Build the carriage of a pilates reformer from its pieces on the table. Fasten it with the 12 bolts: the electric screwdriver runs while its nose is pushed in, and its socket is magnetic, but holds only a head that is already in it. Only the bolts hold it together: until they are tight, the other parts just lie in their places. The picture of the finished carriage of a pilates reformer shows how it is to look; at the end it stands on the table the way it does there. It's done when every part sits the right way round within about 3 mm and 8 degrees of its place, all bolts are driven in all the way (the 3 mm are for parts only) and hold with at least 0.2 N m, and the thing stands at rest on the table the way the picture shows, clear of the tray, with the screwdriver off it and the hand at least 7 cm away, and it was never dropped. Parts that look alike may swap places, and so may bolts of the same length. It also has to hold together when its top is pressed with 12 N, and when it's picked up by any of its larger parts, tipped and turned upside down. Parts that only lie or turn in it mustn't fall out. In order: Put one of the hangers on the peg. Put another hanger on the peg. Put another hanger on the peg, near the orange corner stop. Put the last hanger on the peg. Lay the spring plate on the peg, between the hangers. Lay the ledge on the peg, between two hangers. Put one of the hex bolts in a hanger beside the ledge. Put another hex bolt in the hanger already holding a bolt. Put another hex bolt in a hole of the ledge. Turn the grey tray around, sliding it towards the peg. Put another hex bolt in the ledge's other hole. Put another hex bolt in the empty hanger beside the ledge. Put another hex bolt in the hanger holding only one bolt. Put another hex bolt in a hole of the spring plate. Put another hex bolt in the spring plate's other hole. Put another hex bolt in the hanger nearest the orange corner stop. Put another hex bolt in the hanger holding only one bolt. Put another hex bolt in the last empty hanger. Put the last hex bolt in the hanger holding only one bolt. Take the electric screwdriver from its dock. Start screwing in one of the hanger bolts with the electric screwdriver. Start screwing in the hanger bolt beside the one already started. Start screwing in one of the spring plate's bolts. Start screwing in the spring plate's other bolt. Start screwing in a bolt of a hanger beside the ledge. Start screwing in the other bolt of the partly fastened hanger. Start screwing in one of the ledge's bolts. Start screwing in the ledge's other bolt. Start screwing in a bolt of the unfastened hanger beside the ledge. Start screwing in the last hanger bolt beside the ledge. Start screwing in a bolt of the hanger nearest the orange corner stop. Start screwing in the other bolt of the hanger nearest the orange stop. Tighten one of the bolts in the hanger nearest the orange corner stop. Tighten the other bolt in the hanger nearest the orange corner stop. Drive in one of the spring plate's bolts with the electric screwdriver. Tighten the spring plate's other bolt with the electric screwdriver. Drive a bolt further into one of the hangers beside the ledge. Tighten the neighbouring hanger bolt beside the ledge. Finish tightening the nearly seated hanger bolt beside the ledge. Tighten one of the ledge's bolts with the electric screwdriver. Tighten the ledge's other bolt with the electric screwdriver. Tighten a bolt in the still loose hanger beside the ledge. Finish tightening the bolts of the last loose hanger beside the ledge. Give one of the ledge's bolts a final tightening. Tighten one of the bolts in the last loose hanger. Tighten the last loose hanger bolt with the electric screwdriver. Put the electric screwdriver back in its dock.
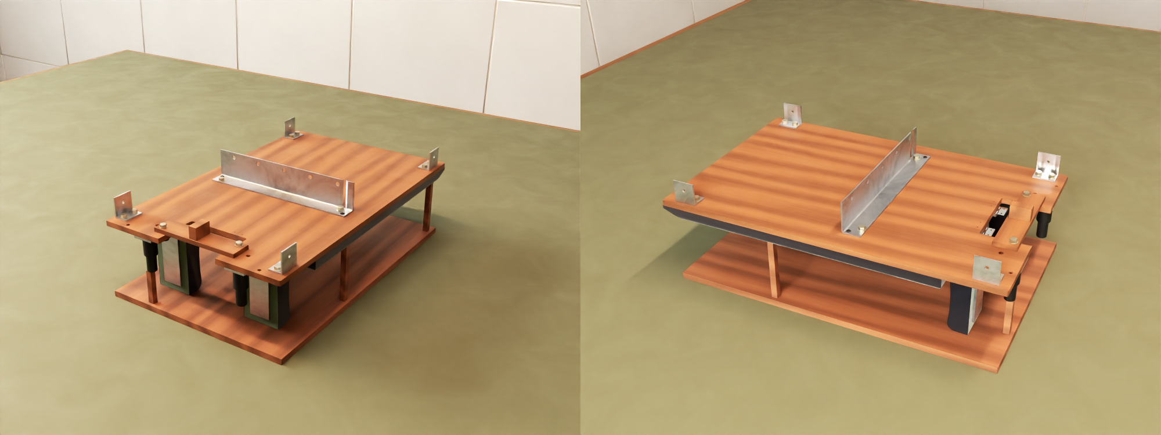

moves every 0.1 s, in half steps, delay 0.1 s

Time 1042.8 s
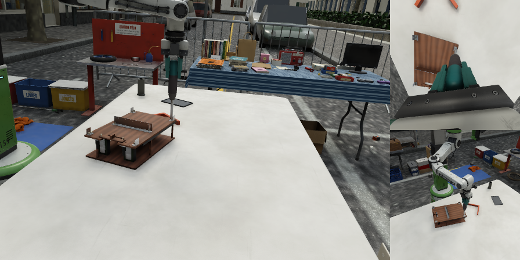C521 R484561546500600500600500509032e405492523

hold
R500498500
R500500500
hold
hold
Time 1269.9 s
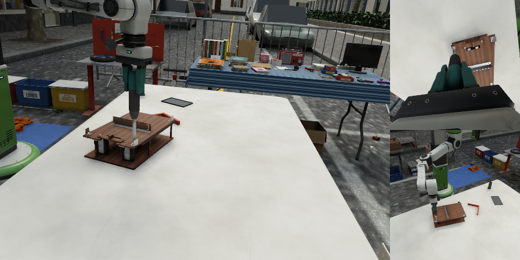C521 R459560485500600500409500542032e382495515

hold
hold
hold
hold
hold
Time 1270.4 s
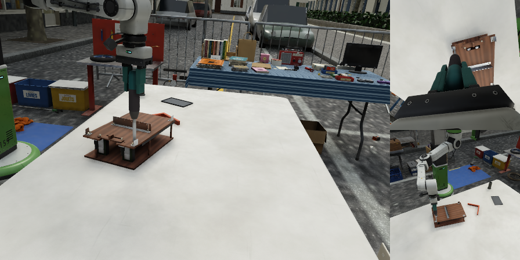C521 R459561485500600500409500542032e382495515

hold
hold
hold
hold
hold
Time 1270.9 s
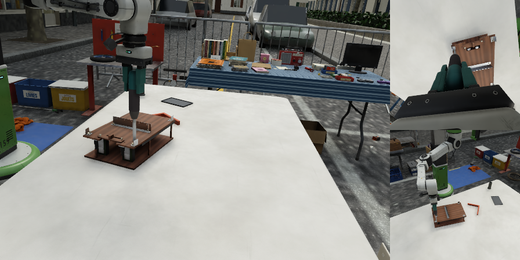C521 R459561485500600500409500542032e382495515

hold
hold
hold
hold
hold
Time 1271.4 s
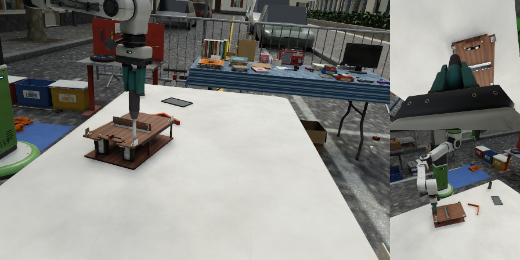C521 R459561485500600500409500542032e382495515

hold
hold
hold
hold
hold
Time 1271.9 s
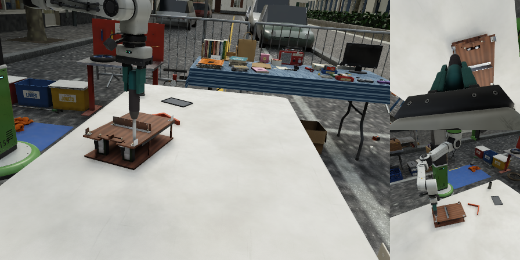C521 R459561485500600500409500542032e382495515

hold
hold
hold
hold
hold
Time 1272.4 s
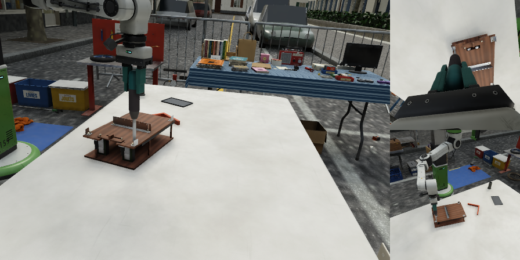C521 R459561485500600500409500542032e382495515

hold
hold
hold
hold
hold
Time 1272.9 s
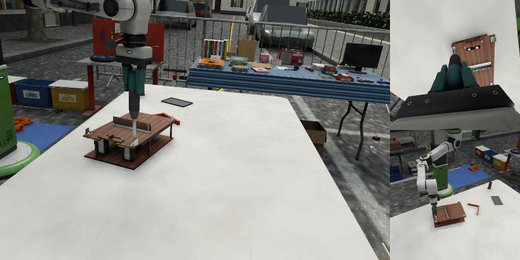C521 R459561485500600500409500542032e382495515

hold
hold
hold
hold
hold
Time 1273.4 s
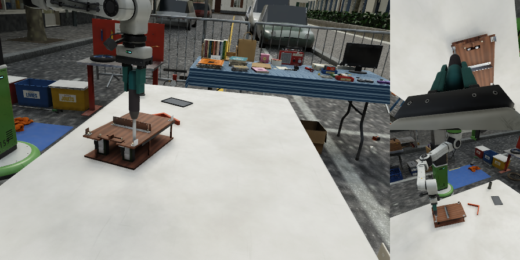C521 R459561485500600500409500542032e382495515

hold
hold
hold
hold
hold
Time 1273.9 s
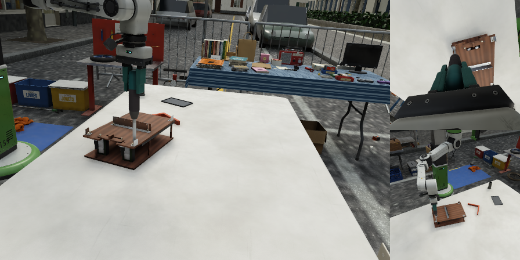C521 R459561485500600500409500542032e382495515

hold
hold
hold
hold
hold
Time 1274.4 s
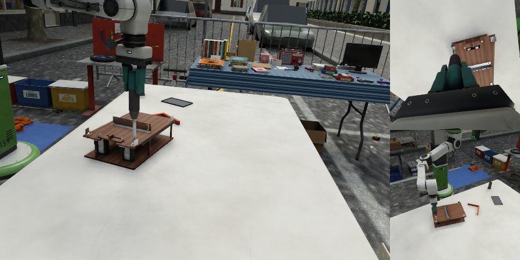C521 R459561485500600500409500542032e382495515

hold
hold
hold
hold
hold
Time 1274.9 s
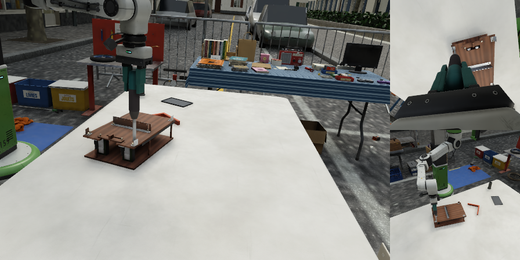C521 R459561485500600500409500542032e382495515

hold
R500498500
R500494502
R498486502
R498478500
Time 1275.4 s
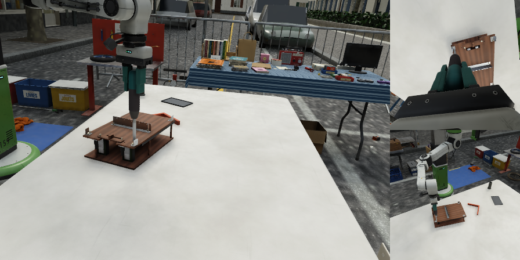C521 R458560486500600500409500542032e382495515

R498476498
R500480500
R500484498
R501490496
hold
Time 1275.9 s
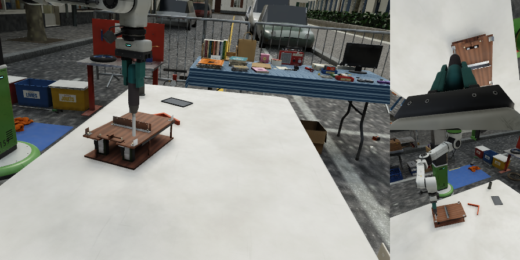C521 R458556485500600500409500542032e381492514

R500498498
hold
hold
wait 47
R499496494502500500500
R496498475508500503500
